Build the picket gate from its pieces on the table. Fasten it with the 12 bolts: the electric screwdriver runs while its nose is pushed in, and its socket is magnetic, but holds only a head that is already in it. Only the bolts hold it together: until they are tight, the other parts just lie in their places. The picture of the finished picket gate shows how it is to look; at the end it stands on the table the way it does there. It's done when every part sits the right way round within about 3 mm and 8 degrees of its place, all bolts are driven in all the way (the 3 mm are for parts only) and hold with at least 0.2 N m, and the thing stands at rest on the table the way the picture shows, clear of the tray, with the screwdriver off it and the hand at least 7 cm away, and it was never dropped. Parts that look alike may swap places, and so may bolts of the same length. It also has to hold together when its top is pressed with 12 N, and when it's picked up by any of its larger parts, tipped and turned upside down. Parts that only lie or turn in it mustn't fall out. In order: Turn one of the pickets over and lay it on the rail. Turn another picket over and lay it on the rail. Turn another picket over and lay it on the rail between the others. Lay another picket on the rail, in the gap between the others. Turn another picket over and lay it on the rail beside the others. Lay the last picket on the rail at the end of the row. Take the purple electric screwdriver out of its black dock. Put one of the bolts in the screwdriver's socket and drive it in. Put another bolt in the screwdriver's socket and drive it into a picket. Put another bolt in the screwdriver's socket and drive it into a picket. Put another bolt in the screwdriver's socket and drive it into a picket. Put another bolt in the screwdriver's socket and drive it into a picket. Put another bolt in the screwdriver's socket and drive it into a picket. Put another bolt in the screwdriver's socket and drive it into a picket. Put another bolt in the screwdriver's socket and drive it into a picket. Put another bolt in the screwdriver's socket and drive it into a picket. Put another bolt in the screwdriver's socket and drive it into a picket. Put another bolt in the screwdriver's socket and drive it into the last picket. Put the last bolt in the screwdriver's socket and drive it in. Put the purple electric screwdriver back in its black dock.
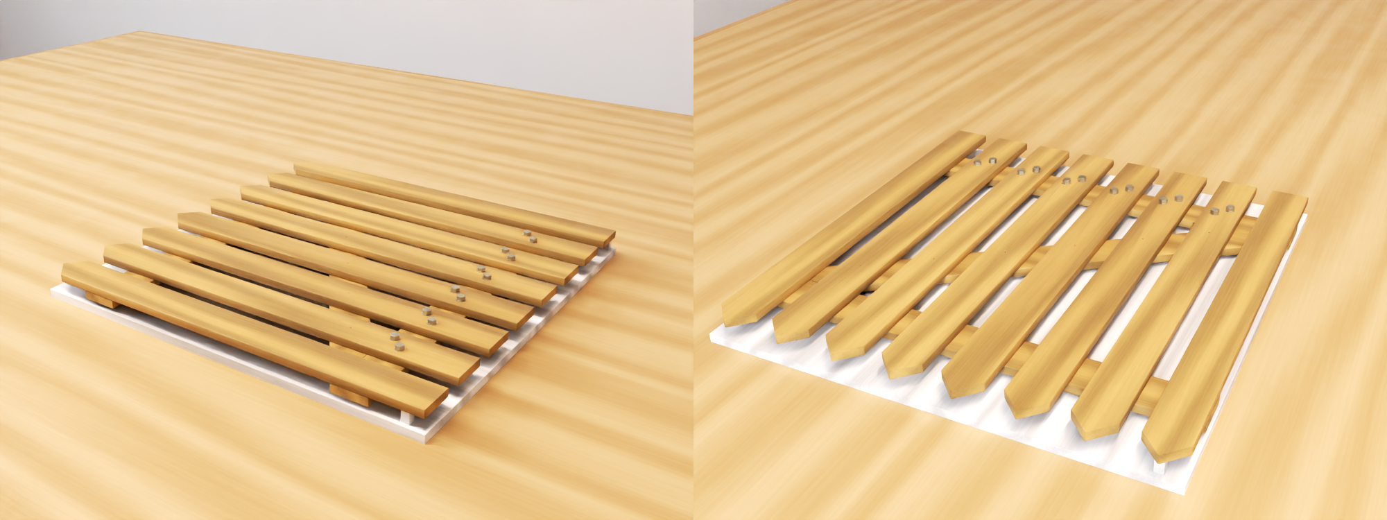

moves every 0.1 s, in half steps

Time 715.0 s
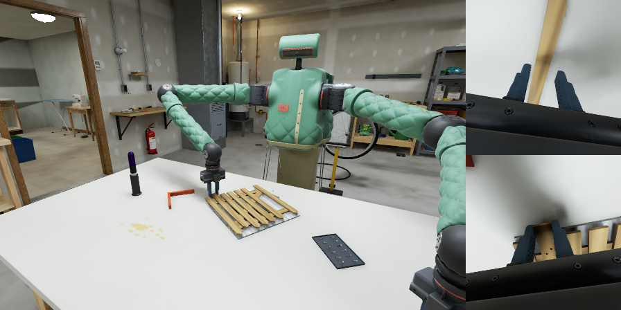C518 R479634493500600500587500549032e412518582 L605626326501600500536500407038e676541428

hold
R499498504
R497498508
R494496513
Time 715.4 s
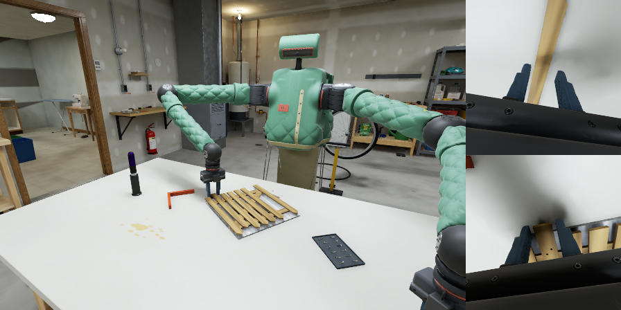C518 R479634494500600500587500549038e412518583 L605626326501600500536500407038e676541428

R491496519
R488498522
R488498520
R491498515
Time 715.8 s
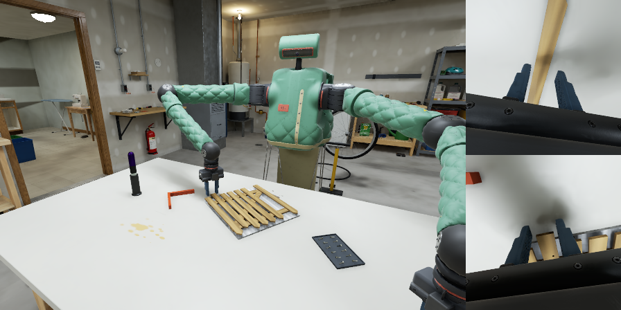C518 R477634498500600500587501549038e411518588 L605626326501600500536500407038e676541428

hold
hold
R502498502500500500472
hold
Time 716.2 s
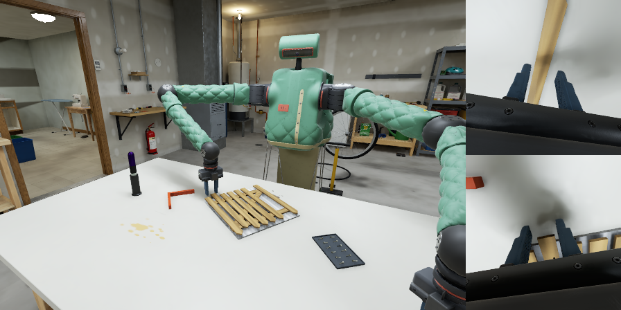C518 R476634498500600500587500549038e411518588 L605626326501600500536500407038e676541428

hold
hold
hold
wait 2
R502498500
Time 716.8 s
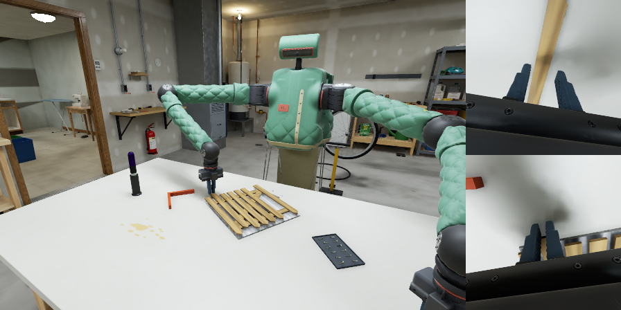C518 R476634498500600500587500549010e411518588 L605626326501600500536500407038e676541428

R503498496
R505496493
R506496489
R509498485
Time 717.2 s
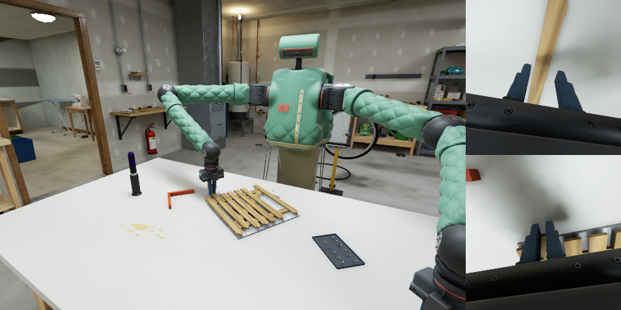C518 R477634496500600500587500549010e411518586 L605626326501600500536500407038e676541428

R509498483
R509498485
R506496491
R503498494
